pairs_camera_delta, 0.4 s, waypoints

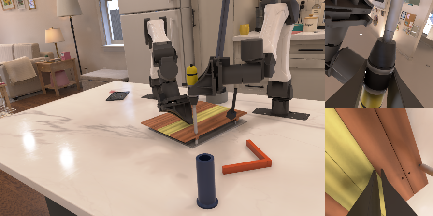R 96 45 945, 24 97 -6, 30 -13 -94, 7. L 89 -51 829, -97 3 23, -20 33 -92, 32. Camera 411, -10 -94 -32

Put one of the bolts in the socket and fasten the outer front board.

R: position x=+0 y=+0 z=+0 rotation rx=+0.5 ry=-0.2 rz=-0.8 grip=+1 | L: position x=+0 y=+1 z=+1 rotation rx=+0.6 ry=+0.0 rz=-0.2 grip=-5
